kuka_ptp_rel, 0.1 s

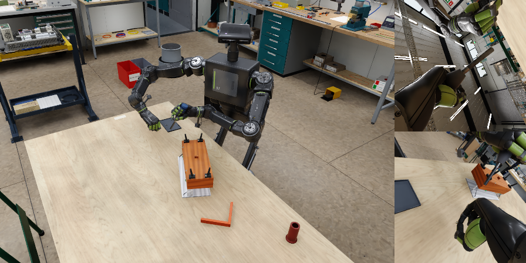R joints 56 66 -65 93 113 -71 -74, 423 -288 66, 0 3 -100, -2 100 3, 0, tips 18 39 105, 19 52 107, 7 45 63, -10 43 56, -22 42 51. L joints 61 14 -95 116 -45 -71 15, 466 -105 241, 100 7 7, -5 95 -31, 0, tips 16 -43 124, 17 -52 123, 6 -42 78, -10 -38 74, -23 -36 72. Torso joints 367. Base. Camera 1591 721 1103, -71 -43 -56, -53 85 2

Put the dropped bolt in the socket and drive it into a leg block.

R: PTP_REL {A1 -2.08, A2 3.41, A3 0.21, A4 3.70, A5 -0.11, A6 5.20, A7 3.82}
